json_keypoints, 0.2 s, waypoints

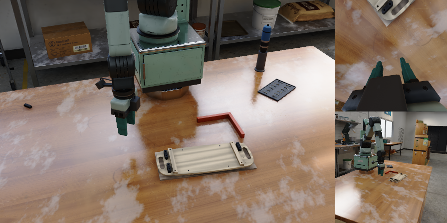R 319 -229 851, 0 0 -100, 81 -59 0, 50. Camera 1178 -361 1541, -77 24 -59, 30 95 0
{"arm": {"points": [319.3, -229.2, 970.7, 291.0, -208.5, 850.7, 347.3, -249.9, 850.6]}}

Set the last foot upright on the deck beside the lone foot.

{"arm": {"points": [286.7, -263.0, 976.7, 262.2, -237.9, 856.7, 310.9, -288.1, 856.6]}}
